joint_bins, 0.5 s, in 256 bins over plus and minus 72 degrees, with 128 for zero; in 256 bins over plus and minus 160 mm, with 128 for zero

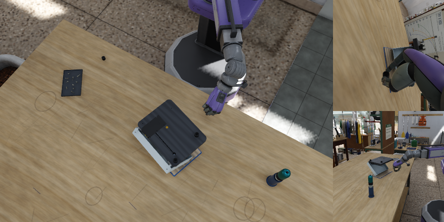R joints -35 89 47 -33 -60 15, 612 272 91, 14 -40 -91, 94 35 -1, 0, tips 15 34 122, 16 64 122, 7 34 79, -8 30 71, -18 31 64. Torso joints 545. Base. Camera 1144 404 1300, -33 -22 -92, -52 85 -2

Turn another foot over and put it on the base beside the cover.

151 139 131 177 127 103 0 128 128 128 128 128 128 128 128 128 128 128 128 128 128 128 128 128 128 128
